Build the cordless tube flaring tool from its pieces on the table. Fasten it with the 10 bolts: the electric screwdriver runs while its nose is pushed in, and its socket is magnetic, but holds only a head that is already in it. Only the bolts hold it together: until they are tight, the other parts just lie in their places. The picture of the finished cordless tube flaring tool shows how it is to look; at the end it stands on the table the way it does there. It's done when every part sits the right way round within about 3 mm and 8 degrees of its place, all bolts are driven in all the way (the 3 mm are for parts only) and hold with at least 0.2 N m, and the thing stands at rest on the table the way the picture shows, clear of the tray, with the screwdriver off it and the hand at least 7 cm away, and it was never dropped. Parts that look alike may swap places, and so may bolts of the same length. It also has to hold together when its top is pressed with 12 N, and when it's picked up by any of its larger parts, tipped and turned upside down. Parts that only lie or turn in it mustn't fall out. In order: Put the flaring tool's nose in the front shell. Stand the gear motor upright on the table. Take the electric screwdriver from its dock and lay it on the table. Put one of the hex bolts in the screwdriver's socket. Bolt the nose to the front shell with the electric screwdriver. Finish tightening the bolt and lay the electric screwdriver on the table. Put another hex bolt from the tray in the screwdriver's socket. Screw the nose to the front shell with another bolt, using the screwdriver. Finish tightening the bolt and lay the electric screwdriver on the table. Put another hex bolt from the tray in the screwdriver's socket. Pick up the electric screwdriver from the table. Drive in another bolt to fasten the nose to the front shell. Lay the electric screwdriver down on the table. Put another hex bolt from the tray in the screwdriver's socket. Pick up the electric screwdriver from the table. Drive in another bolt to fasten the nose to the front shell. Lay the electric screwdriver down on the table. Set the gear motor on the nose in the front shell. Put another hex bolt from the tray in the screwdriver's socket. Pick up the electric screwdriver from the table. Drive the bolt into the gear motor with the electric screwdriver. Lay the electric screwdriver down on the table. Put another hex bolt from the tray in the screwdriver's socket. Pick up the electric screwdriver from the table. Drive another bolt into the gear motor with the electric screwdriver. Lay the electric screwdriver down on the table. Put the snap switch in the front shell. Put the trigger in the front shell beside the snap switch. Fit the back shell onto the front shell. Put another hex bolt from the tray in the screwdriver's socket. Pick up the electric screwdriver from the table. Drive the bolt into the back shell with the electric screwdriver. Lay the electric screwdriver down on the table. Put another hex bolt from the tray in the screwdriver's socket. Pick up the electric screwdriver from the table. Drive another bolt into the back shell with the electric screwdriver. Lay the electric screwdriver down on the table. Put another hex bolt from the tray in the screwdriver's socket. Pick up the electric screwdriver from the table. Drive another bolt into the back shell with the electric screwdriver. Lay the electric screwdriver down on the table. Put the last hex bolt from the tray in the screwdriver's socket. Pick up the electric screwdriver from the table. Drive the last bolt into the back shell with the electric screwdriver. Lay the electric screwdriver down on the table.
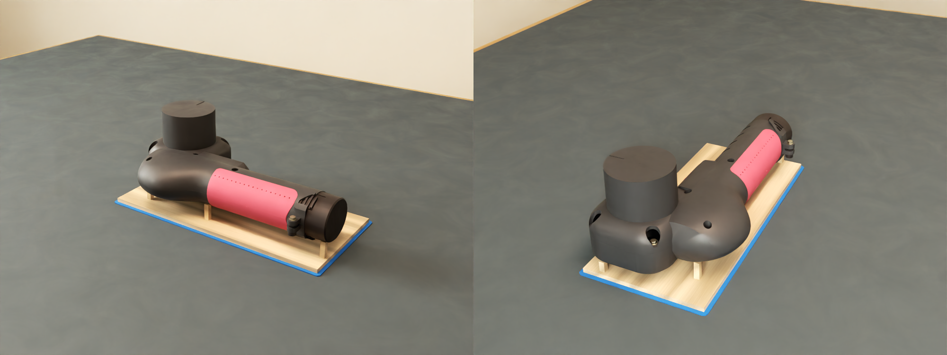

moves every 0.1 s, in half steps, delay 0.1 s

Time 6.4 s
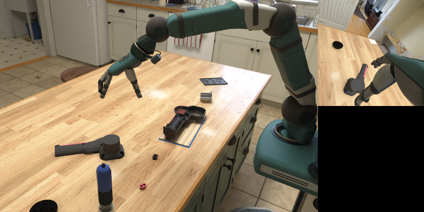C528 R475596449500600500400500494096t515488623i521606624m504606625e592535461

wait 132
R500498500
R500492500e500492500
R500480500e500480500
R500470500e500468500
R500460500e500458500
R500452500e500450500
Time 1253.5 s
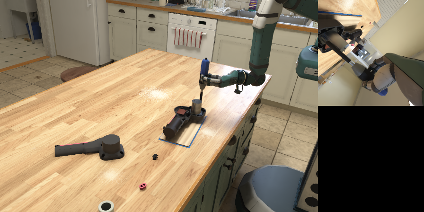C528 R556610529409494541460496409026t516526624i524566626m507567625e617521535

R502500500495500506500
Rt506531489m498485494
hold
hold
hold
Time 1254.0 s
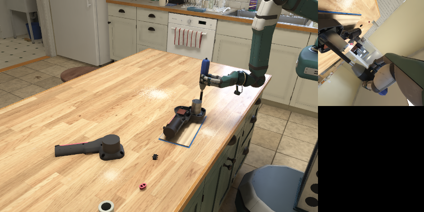C528 R556610530409493541460493409026t515525624i524566625m505567625e616523535

hold
hold
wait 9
R500498500498500502500
R500498500496500504500
hold
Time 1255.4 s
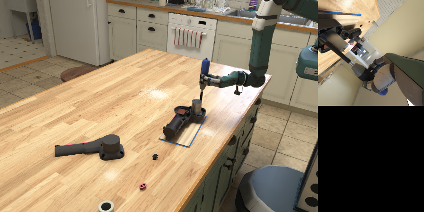C528 R556610530409492541460492409026t515525624i524566625m505567625e616523535

hold
hold
Rt508531489
hold
hold
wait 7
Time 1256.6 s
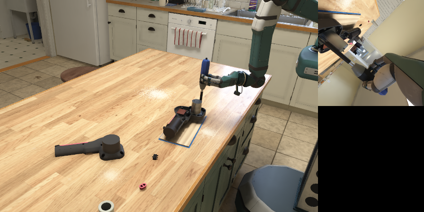C528 R556610530409492541460492409026t515525624i524566625m505567625e616524535

hold
Rm500486494
R500500500
hold
R500504498m499485494
R500506498
R500506498
R498506498498500502500
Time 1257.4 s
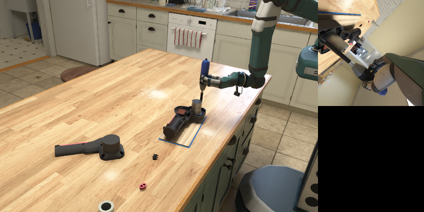C528 R556611529409492540460491409026t515525624i524566625m506567625e616525535

R498506500
hold
R500504500t509531488
hold
hold
hold
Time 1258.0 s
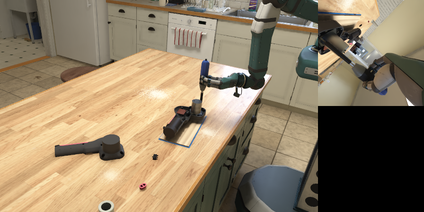C528 R556612529409492540460491409026t514525624i524566625m505567625e615526534

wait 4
R500500500
R500494500t510532488
R500492500
R498492500
Rm500486494
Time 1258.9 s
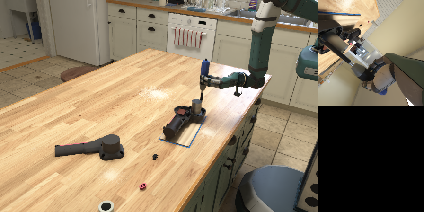C528 R556611529409492540460491409026t515525624i524566625m506567625e616525535

hold
hold
hold
hold
hold
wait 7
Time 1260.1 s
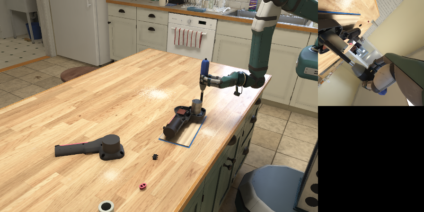C528 R556611529409492540460491409026t516525624i524566625m507567625e616524535

hold
hold
R500496500500500504500
R500496502499500506500
R500496502497500508500
R500498502497500506500
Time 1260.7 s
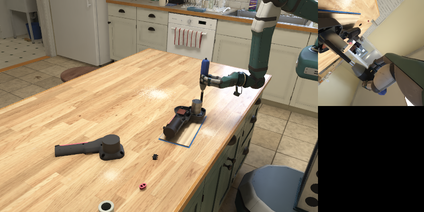C528 R556610529409490541460490409026t516525624i524566625m507567625e615525535

hold
Rm499485494
hold
hold
hold
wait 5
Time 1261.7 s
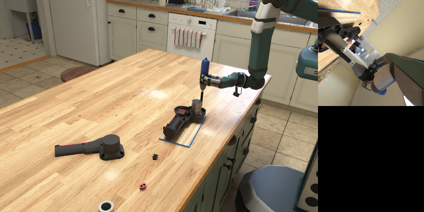C528 R556610529409489541460490409026t516525624i524566625m507567625e615526535

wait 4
R498498502
R494498503
R492498503
hold
R498498502498500502500
Ri497485495
hold
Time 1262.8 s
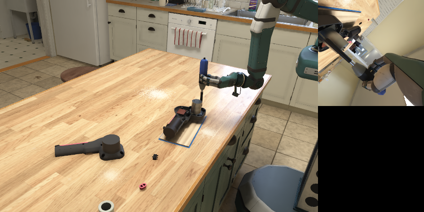C528 R555610530409489541460490409026t516525624i524565625m507567625e615526535

R500498500500500502500
hold
hold
hold
hold
hold
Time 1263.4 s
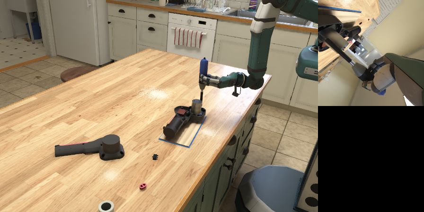C528 R555610530409489541460490409026t516525624i524565625m507567625e615526535

hold
hold
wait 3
R502500498501500508500
R502500496503500512500
R502500498
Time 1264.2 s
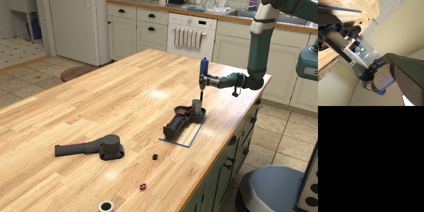C528 R556610529410485541460490409026t516525624i524565625m507567625e615528534

hold
R500498500500500502500
hold
hold
hold
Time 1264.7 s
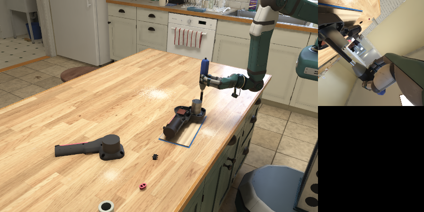C528 R556610529410484541460491409026t516525624i524565625m507567625e614528534

hold
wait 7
R498500500498500504500
R498500500499500506500
R498500500499500506500
hold
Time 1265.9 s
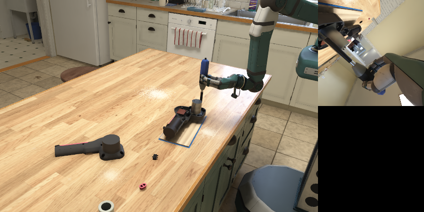C528 R556610529410483541460490409026t516525624i524565625m507567625e614529534

hold
hold
hold
hold
hold
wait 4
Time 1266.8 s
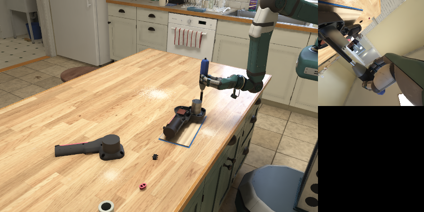C528 R556610529411482541460490409026t516525624i524565625m507567625e614530534

Ri498486496
hold
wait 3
R498500500498500504500
R498500500497500508500
hold
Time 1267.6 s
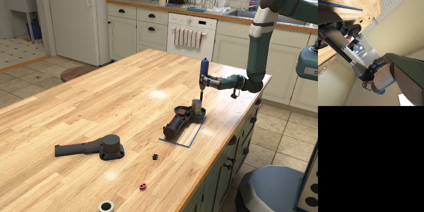C528 R556610529411481541461489409026t516525624i524565625m507567625e614531534

hold
Rt510532488
hold
hold
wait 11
R500498500497500506500
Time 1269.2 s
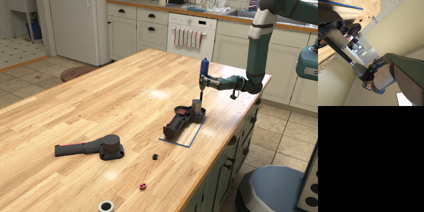C528 R556610529411480541461488409026t515525624i524565625m507567625e613531534

R500496502497500508500
R500498502497500508500
Rt511533487
Rm498484493
hold
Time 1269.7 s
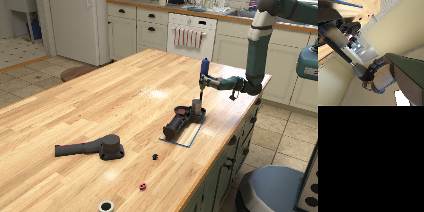C528 R556610530412477541461487409026t515525624i524565625m506567626e613533534

hold
hold
hold
Rm499485494
hold
hold
Rm499485493
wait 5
R498498498
R498498496495498506500
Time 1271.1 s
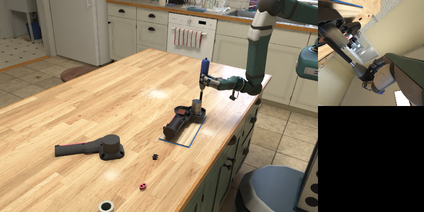C528 R556610529412477541461487409026t515525624i524565625m506567625e613533534

hold
hold
Ri498488496
hold
Rt512534487
Ri497488496m499485494
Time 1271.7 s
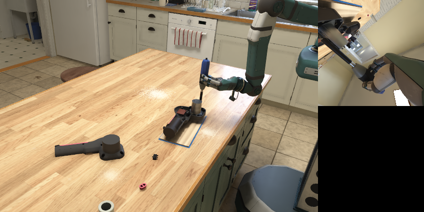C528 R556610529412476541462485409026t515524624i525564625m506567625e613534534

hold
hold
hold
hold
hold
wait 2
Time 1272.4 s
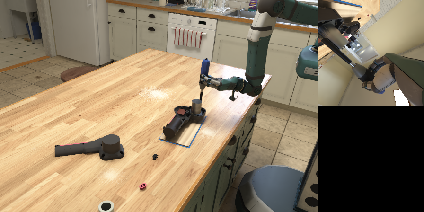C528 R556610529412476541462485409026t515524625i524564625m506567625e613534534

Rt513534487
hold
hold
hold
hold
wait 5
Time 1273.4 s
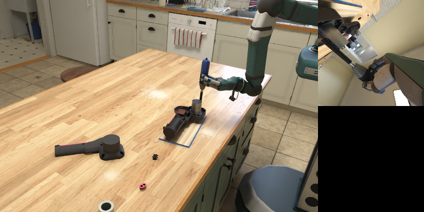C528 R556610529412476541462486409026t515524625i524564625m506567625e613534534

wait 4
Ri498488497
R498500498
R498500496
R498504496
R498506498
R498506498
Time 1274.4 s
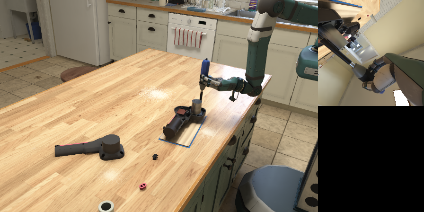C528 R556611528412476541462486409026t515524625i524564625m506567625e613534533

R498506498
hold
R498504500
Rt514534486
hold
Rt515534486
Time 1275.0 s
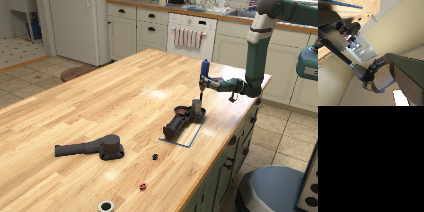C528 R556612528412476540462485409026t514524624i524564625m506567625e612536533

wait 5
R498500500
R500494500
R500492500
R500492500
R498494498
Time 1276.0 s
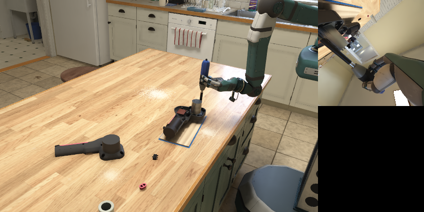C528 R556611528412476540462486409026t515524624i524564625m506567625e613534533

hold
hold
R498496500
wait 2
Rt514535486
hold
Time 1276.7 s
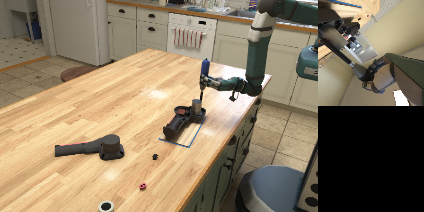C528 R556610528412476540462486409026t515524624i524564625m506567625e613534533

hold
hold
hold
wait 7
Rm499485493
R498498500494500503500
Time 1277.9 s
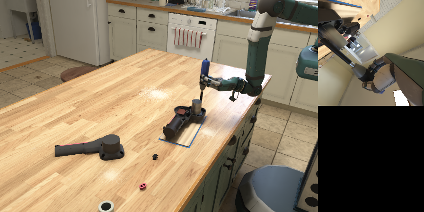C528 R556610528412476540462486409026t515524624i524564625m506567625e613534533

R496496502491498505500
R496496502491498505500t515535486
hold
hold
hold
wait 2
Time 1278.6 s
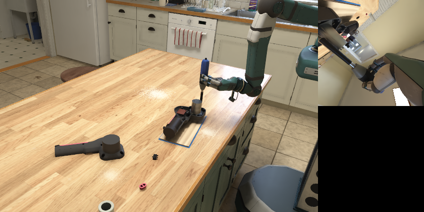C528 R556610529412476541463483409027t515524625i524564625m506567625e613535533

hold
hold
hold
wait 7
R498500502495500506500
R496500502495500508500
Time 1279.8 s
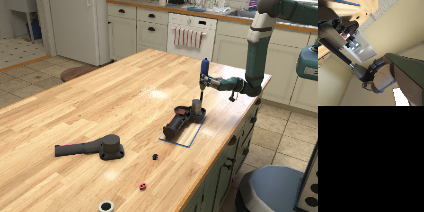C528 R556610528412476541463483409027t515524625i524564625m506567625e613535533

hold
hold
hold
hold
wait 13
Ri497489497
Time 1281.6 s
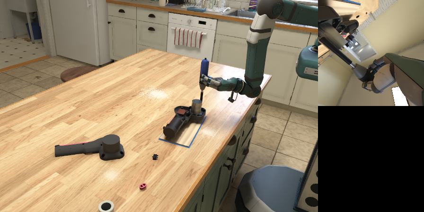C528 R556610529412475541463482409027t515523625i524564625m506567625e612536533

hold
Rt514536486
hold
hold
hold
hold
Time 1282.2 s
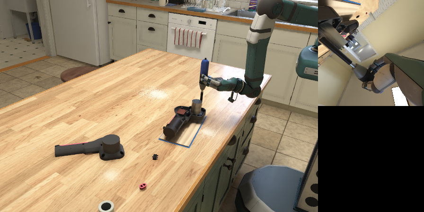C528 R556610529412475541463482409027t515523625i523564625m505567625e612536533

Rm500486494
Ri498490497
hold
Rm499485494
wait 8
Ri499490497
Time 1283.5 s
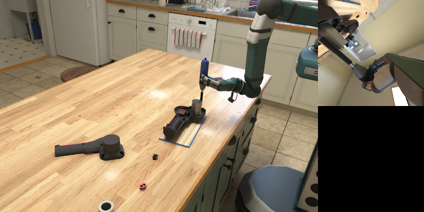C528 R556610529412475541463482409027t515523625i523564625m507567625e612536533

hold
hold
hold
hold
hold
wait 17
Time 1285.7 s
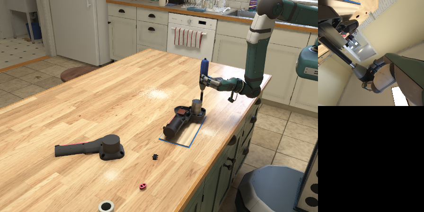C528 R556610529412475541463481409027t515523625i524564625m507567625e612536533

hold
hold
hold
hold
hold
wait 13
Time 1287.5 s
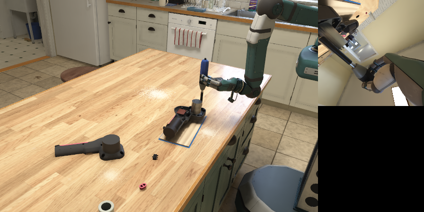C528 R556610529412475541463481409027t515523625i524564625m507567625e612536533

Rt513536485
Ri498491498
hold
hold
Ri498490497m498484493
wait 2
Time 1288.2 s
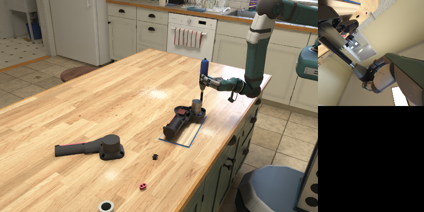C528 R556610529412475541463482409027t515524624i523564625m506567625e612536533

Rm499485493
hold
Rm499485494
hold
hold
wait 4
